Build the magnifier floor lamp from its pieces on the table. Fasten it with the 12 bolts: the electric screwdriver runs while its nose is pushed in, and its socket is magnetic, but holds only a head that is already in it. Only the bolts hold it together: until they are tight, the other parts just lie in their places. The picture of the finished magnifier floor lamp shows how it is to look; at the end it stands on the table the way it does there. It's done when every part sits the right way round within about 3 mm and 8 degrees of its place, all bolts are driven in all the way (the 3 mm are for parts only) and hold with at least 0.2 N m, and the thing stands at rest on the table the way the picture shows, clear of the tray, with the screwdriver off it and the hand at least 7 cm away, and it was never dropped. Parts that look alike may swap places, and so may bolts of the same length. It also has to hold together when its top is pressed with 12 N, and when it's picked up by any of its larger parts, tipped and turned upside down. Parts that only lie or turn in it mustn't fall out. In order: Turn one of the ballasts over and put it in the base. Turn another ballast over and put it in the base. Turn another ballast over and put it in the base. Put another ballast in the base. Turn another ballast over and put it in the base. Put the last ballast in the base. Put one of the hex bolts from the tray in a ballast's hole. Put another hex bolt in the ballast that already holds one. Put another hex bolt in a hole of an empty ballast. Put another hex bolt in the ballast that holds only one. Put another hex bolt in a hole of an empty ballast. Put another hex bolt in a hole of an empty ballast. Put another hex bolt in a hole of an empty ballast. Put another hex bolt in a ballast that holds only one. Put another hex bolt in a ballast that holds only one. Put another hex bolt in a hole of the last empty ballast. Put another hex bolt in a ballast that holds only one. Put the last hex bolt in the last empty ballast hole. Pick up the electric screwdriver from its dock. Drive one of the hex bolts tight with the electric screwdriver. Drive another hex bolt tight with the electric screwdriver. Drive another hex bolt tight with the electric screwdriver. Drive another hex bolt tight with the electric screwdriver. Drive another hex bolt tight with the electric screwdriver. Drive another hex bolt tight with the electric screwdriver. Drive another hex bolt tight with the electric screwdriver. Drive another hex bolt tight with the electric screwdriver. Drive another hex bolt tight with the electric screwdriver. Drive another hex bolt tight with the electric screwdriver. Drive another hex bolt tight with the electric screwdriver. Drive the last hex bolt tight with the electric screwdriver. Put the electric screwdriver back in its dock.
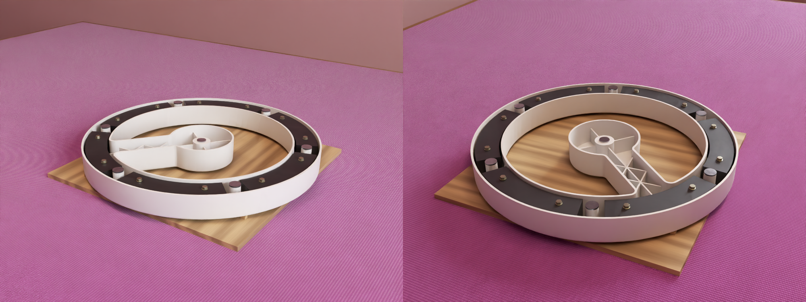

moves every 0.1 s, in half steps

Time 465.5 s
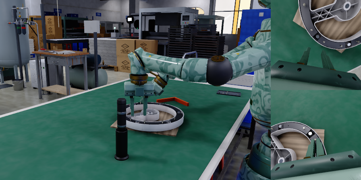C515 R513596548436576506503494600006e610556581 L507587476501600499600499505038e568535436

hold
hold
hold
hold
hold
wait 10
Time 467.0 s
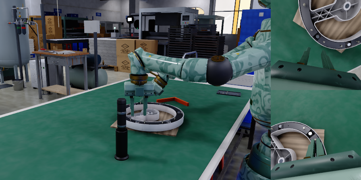C515 R513596548436576506503494600006e610556581 L507587476501600499600499505038e568535436

hold
hold
hold
hold
hold
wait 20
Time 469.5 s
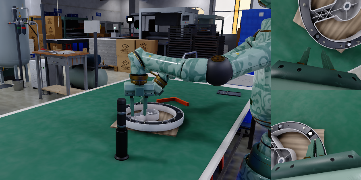C515 R513596548436576506503494600006e610556581 L507587476501600499600499505038e568535436

hold
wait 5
R500498500500500500515
R500498500500500500506
hold
hold
